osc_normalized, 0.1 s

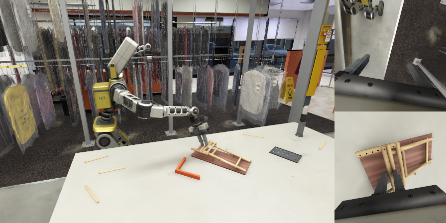R 521 -536 70, 27 -32 -91, 59 -69 41, 18. L 361 439 416, 0 0 -100, -1 100 0, 110. Base. Camera 69 -1430 630, 23 91 -34, 97 -25 -2

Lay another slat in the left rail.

[-0.002, 0.004, 0.012, 0.000, 0.000, 0.000, 0.53, 0.000, 0.000, 0.000, 0.000, 0.000, 0.000, -1.00, 0.000, 0.000, 0.000]
